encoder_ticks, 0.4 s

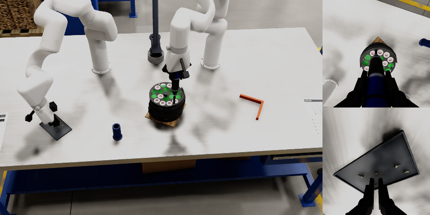R joints -18 25 -13 116 22 51 36, 494 -538 44, -4 26 -97, -99 -15 0, 8. L joints 22 6 12 95 -1 79 48, 488 56 319, 0 -1 -100, 26 -97 1, 34. Camera 1558 -116 1337, -65 7 -75, 8 100 2
1843,2333,1904,3367,2298,2631,2454,8,2293,2114,2181,3132,2037,2945,2599,34

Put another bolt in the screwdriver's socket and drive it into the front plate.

1843,2333,1904,3367,2298,2631,2454,9,2295,2116,2183,3131,2035,2945,2602,0
